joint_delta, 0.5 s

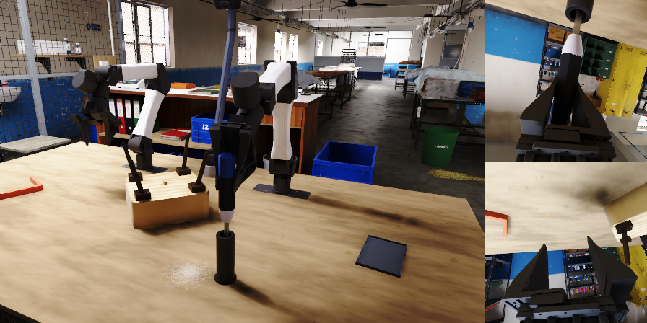R joints -6 -29 120 57 75 -22, 292 -299 922, 53 19 -82, -34 94 0, 73. L joints -4 11 93 13 90 0, 579 336 973, 89 6 -45, -7 100 -1, 33. Camera 1135 604 1220, -88 -37 -30, -39 92 2

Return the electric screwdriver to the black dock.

R500500500500500500499 L500500562434500500490
